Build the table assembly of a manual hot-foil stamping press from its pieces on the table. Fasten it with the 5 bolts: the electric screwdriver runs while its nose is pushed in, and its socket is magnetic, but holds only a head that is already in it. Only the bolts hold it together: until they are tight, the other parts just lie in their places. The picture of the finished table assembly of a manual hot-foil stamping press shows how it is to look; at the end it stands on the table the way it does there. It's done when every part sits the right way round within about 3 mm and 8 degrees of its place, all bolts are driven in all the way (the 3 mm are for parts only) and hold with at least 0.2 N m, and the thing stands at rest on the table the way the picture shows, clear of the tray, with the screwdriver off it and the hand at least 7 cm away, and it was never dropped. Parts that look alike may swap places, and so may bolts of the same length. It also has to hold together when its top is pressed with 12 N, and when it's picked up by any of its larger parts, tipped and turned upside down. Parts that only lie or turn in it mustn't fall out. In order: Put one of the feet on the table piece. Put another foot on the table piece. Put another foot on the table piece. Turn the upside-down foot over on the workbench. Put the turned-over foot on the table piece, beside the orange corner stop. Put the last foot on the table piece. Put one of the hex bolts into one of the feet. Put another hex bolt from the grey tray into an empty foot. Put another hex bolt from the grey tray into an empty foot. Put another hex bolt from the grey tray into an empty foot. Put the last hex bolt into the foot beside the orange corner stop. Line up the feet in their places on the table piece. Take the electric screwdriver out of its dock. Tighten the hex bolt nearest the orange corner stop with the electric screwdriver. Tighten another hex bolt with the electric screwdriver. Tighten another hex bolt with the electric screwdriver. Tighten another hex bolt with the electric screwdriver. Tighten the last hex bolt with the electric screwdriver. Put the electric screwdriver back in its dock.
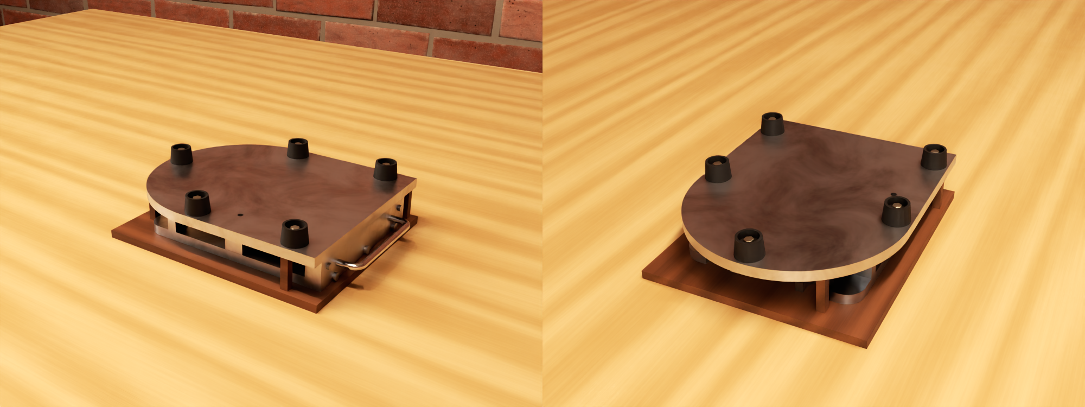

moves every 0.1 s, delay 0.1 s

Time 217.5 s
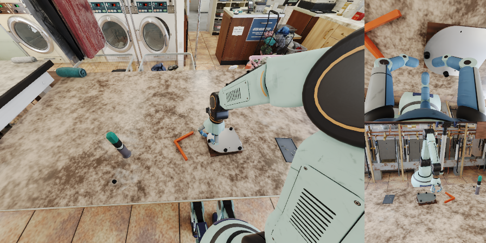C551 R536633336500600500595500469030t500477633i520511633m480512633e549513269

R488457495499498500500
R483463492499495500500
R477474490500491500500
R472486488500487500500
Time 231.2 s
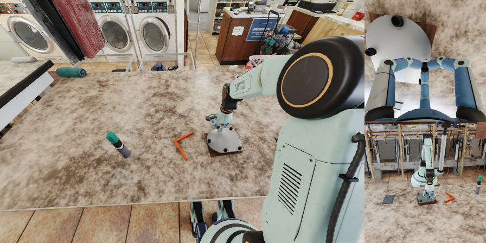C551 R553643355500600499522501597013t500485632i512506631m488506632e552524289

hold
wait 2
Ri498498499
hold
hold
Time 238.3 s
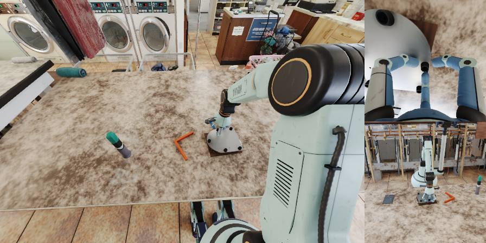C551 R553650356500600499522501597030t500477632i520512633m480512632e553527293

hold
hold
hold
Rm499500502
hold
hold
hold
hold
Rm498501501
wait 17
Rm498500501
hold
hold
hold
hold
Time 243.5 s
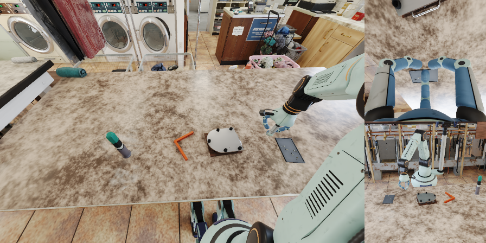C551 R613625336499600499568501573015t500484632i513508632m487508632e570518276

R545501486499512499500
R547502485500513500500
R546501486500513500500
R546501487500512499500
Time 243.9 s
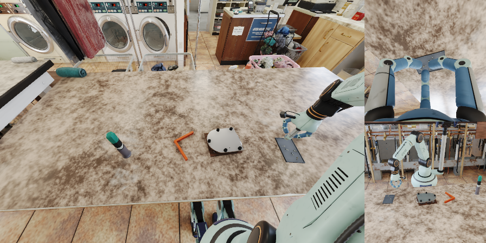C551 R633626330498600499581502559015t500484632i514508632m486508632e579521278

R544500487500511499500
R541499487500511499500
R535499489500510499500
R527501492500508499500
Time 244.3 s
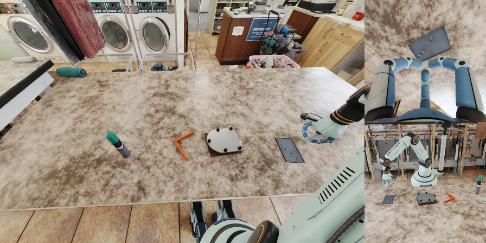C551 R651626325499600500589502545015t500484632i514508632m486508632e589525278

R519501494500505499500
R512500496500503500500
R507500497500502500500
R504500499
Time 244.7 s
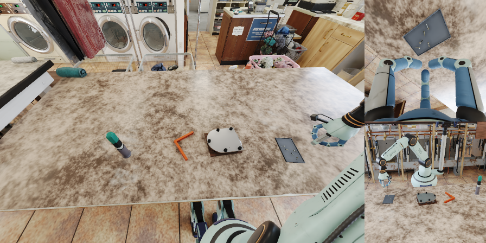C551 R657626323498600500592502540015t500484632i514508632m486508632e592527278

R502499499
hold
hold
hold
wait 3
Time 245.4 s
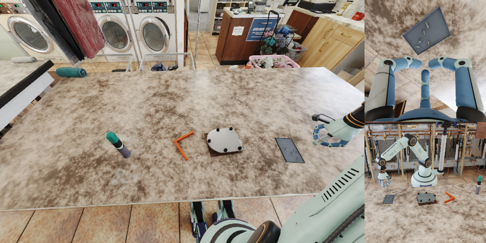C551 R658626322499600500592501540015t500484632i514508632m486508632e592527278

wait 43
Rt500502500i498499500m502499500
R499503500i498499499m502499499
R498508500500498500500t500503499i496498498m504498498
R497517499500494500500t500503499i496498498m504498498
R495526497500490500500
R492533496500489500500t500499501i501501502m499500502
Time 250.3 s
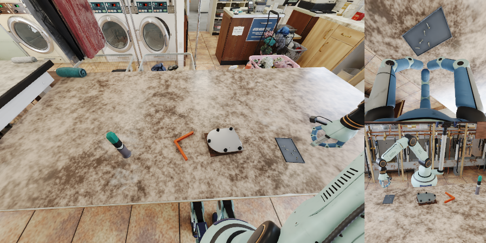C551 R657631322499600500589501545007t500488631i510506631m490506631e593528279

R491537495500488500500
R493533496500491500500
R494528498500495500500
R496520499i501500500
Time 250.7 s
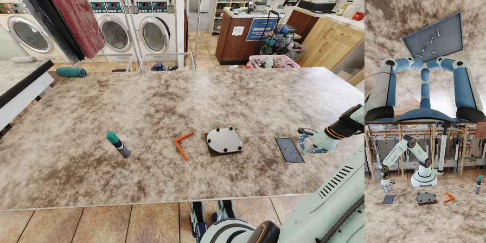C551 R653645320499600499582501558010t500487632i511507633m489506633e596532282

R498513500
R500507500
R500504500
hold
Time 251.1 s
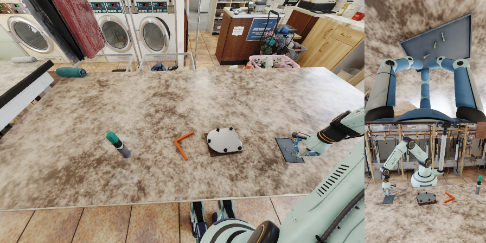C551 R653651320499600499581501558010t500486632i512507633m489506633e597533283

hold
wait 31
R500501500
R500503500500499500500
R499504500
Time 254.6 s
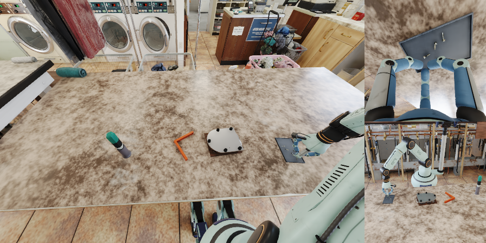C551 R652651320499600499581501558011t500486632i512507633m489506633e597534283

R498505500500498500500
R498506500
R498506500500499500500
R498506500500499500500
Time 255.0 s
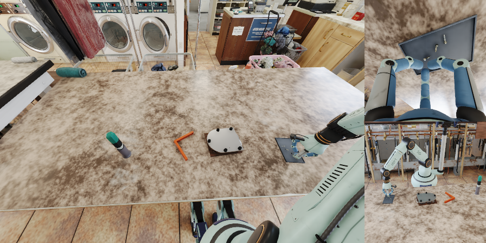C551 R652653320499600499580501560011t500486632i512507633m489506633e597534284

R499506501
R499505501500499500500
R499505500
R500505499
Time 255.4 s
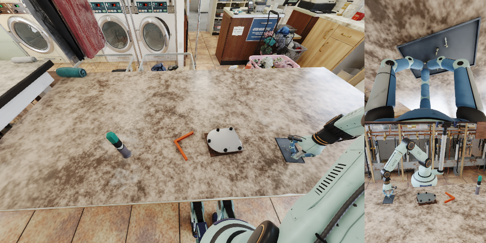C551 R651656320499600499579501561011t500486632i512507633m489506633e598535285

R501504499
R501503500
R500502500
R500502500
